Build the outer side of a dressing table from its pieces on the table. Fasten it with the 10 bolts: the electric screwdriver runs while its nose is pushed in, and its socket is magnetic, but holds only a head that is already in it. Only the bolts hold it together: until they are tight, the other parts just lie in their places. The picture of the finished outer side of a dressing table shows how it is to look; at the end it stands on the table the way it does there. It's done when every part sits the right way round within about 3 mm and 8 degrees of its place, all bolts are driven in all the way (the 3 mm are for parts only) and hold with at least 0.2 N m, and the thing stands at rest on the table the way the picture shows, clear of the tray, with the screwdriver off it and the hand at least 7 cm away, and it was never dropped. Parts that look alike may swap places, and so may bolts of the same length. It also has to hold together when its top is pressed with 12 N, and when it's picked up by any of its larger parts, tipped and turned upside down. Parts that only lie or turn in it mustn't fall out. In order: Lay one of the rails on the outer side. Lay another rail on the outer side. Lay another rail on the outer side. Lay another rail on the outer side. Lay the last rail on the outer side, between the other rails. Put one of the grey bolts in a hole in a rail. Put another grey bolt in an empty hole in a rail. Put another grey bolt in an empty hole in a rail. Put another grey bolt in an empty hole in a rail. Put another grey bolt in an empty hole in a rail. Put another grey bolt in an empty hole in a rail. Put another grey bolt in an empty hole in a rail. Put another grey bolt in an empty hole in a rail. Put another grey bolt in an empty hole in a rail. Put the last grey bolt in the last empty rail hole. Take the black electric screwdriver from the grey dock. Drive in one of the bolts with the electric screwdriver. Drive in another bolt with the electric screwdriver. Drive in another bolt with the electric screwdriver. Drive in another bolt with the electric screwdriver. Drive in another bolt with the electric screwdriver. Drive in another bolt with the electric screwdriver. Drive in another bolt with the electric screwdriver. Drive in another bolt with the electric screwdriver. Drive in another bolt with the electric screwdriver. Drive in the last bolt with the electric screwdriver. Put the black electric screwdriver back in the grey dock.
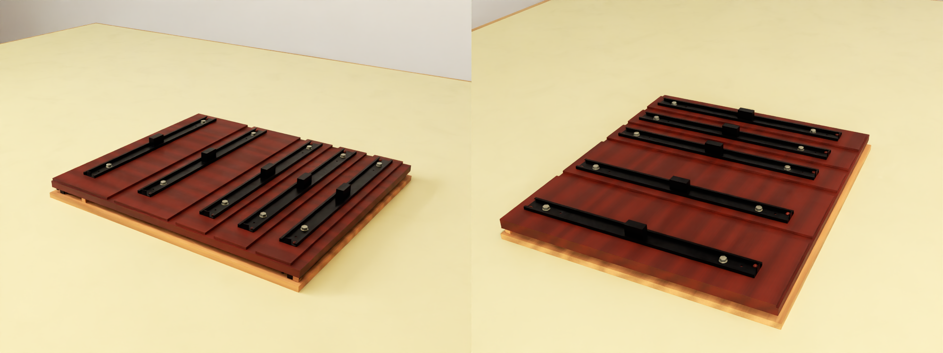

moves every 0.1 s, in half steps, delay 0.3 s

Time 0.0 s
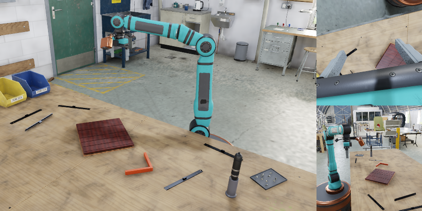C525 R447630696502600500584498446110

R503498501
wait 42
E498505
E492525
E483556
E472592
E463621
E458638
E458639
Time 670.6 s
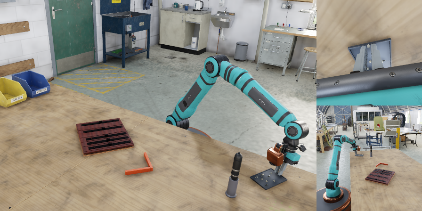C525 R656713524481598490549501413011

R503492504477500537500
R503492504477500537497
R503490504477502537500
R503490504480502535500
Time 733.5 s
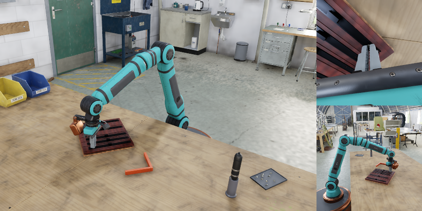C525 R428709560498600500472499404005

R506500505500622500500
R507500504501620498500
R507500503499616497500
R505500503498608498500
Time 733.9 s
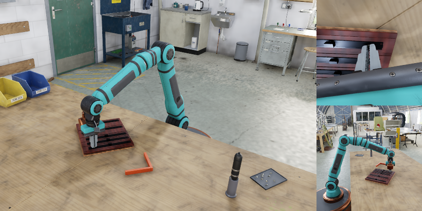C525 R428709561499600501421500439005

R506500502500592498500
R504500503500570498500
R503500503500546500500
hold
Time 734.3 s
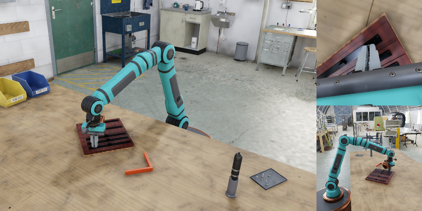C525 R429709561500600502401500512005

hold
hold
hold
hold
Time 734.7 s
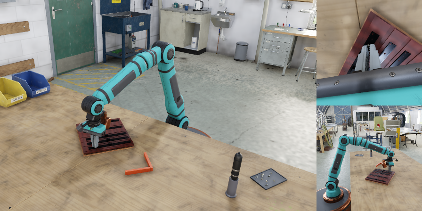C525 R430709561500600501410500543005

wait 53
R502498504
R501496502
hold
R501496502502498499514
hold
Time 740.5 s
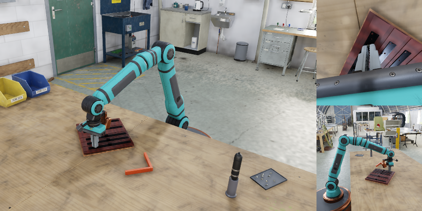C525 R430709561500600501411500545005

R501496502500500500503
R501498502500500500497
R501498502
hold
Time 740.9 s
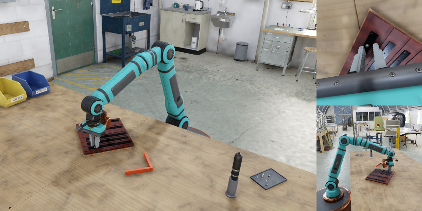C525 R430709562501600502410500544018

R503496501500500500497
hold
R503498501500500500497
R500498500
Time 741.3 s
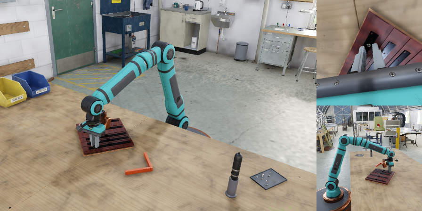C525 R430709562501600502410500544016

R500498500500500500506
hold
hold
hold
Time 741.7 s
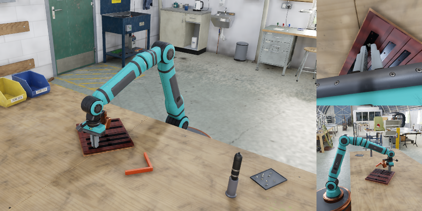C525 R430709561501600502410500544011

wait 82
R503494501500496500500
R503484501500484500500
R502476499499468503500
R502478499499444503500
R503484501501426502500
R503492501501414502500
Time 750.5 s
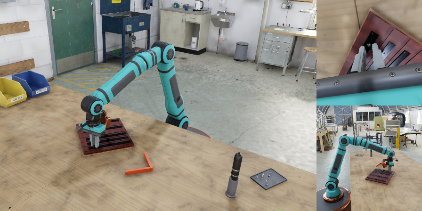C525 R430708561501600502409500542016

R500494500500410502500
R500496500500408502500
R500496500502406502503
R500496500502406502500
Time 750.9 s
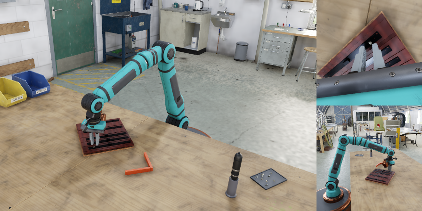C525 R430705561500600502400500505016

R501496498502408501497
R501496498500408500500
R501496498502408501500
R500496500500408503500
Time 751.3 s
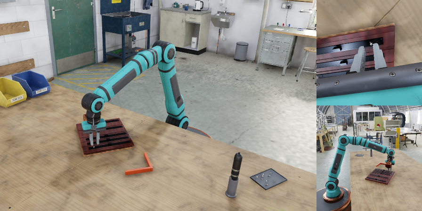C525 R430705561499600502412500452019

R501496502500408503500
R501496502501408502500
R502496499501408502503
R502494499501408502500
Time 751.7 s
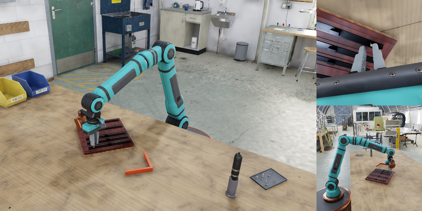C525 R429705561499600501444500417016

R502494500500408500497
R502494500502406500500
R500496500502406500497
R500496500501408502500
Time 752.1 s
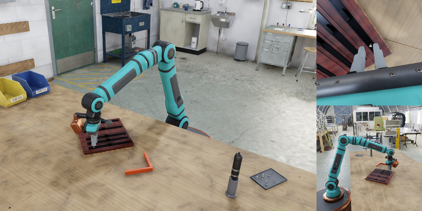C525 R429705560498600500502500400019

R500494500499408502500
R502494501501408503500
R502494501502408501500
R501496501501408501500
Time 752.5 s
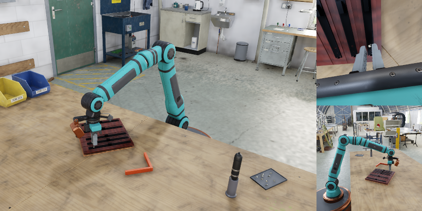C525 R429704560499600500554501416013

R500496500501408502500
R502496499501408502500
R502494499503408501500
R500494500502408502500
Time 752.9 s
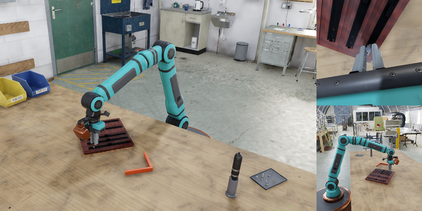C525 R429704560499600499590501456013

R498496500502406500500
R498496502502406500500
R500496500502408500500
R502494501501408503500
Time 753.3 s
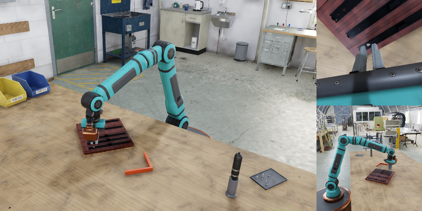C525 R429703560499600500600501509013

R502496501501410503500
R502498501500418503500
R501500501500430500500
R503502500500446500500
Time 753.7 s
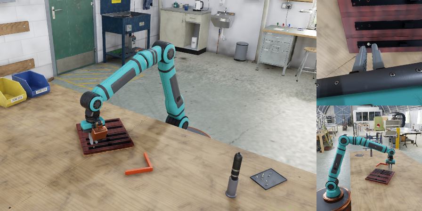C525 R429703560500600500580500560013

R501504502500464500500
R501508502501480502500
R501510502
R503508501500498500500
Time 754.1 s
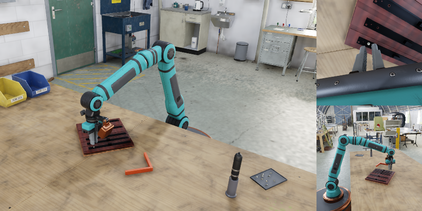C525 R429703560500600499547501588013

R503504501
R503500501
hold
hold
